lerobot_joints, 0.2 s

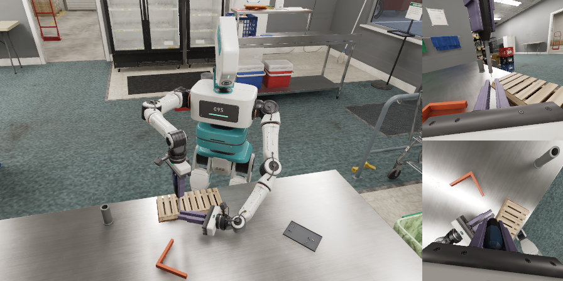R joints 101 7 -93 55 -80 95 88, 569 -49 214, 1 0 -100, -64 -77 0, 30. L joints 56 15 -72 36 -26 68 -110, 570 -40 72, 0 -99 -12, -100 0 0, 13. Torso joints 320. Base. Camera 1360 302 1035, -80 -22 -55, -28 96 3
{"right_j1.pos": 101.3, "right_j2.pos": 7.1, "right_j3.pos": -93.2, "right_j4.pos": 55.4, "right_j5.pos": -79.8, "right_j6.pos": 94.9, "right_j7.pos": 88.4, "right_grip.pos": 24, "left_j1.pos": 56.3, "left_j2.pos": 14.6, "left_j3.pos": -72.0, "left_j4.pos": 36.3, "left_j5.pos": -25.7, "left_j6.pos": 67.7, "left_j7.pos": -109.8, "left_grip.pos": 10, "t1.pos": 319.9, "forward.pos": 0.0, "left.pos": 0.0, "turn_left.pos": 0.0}

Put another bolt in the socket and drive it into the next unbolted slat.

{"right_j1.pos": 101.6, "right_j2.pos": 8.4, "right_j3.pos": -92.9, "right_j4.pos": 58.3, "right_j5.pos": -79.5, "right_j6.pos": 95.0, "right_j7.pos": 90.1, "right_grip.pos": 0, "left_j1.pos": 56.1, "left_j2.pos": 15.7, "left_j3.pos": -71.9, "left_j4.pos": 37.2, "left_j5.pos": -25.8, "left_j6.pos": 68.0, "left_j7.pos": -109.7, "left_grip.pos": 10, "t1.pos": 320.1, "forward.pos": 0.0, "left.pos": 0.1, "turn_left.pos": 0.0}
